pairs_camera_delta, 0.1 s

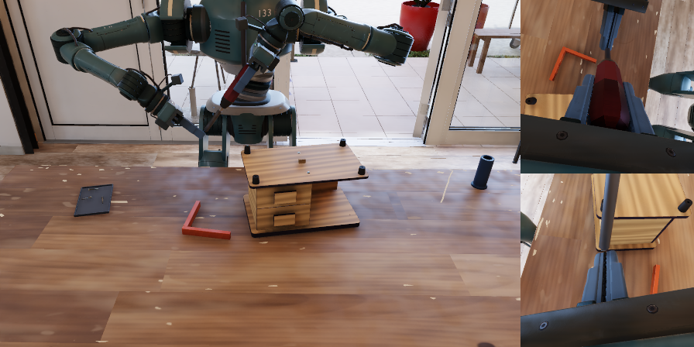R -164 -108 1168, 76 55 33, 22 27 -94, 2. L -52 -226 1100, -57 69 43, 1 -52 85, 31. Base. Camera 753, 0 -85 -53

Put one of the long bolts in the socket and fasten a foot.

R: position x=+0 y=-1 z=+1 rotation rx=+5.5 ry=+4.5 rz=+2.2 grip=-2 | L: position x=+0 y=-1 z=+0 rotation rx=+0.1 ry=-0.1 rz=+0.4 grip=-31 | base forward=+0 left=+0 turn_left=+0.0
